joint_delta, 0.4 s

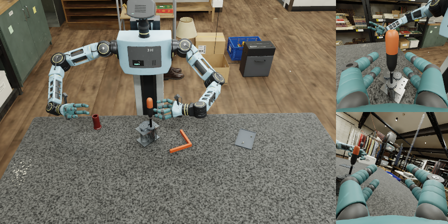R joints 30 79 -56 88 25 66 119, 503 -310 262, 47 83 30, 75 -56 36, 59, tips 19 -38 131, 19 37 131, -19 37 131, -19 -37 130. L joints 47 43 -46 84 139 -79 9, 471 80 245, -25 -96 -15, -97 25 0, 53, tips 19 34 131, 19 -35 131, -19 -34 131, -19 34 131. Torso joints 660. Base. Camera 1596 121 1146, -77 1 -63, 1 100 0

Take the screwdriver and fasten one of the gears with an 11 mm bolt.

R500500500500500500500501t500500500i500500500m500500500r500500500 L468467509504521526485499t500500500i500500500m500500501r500500501
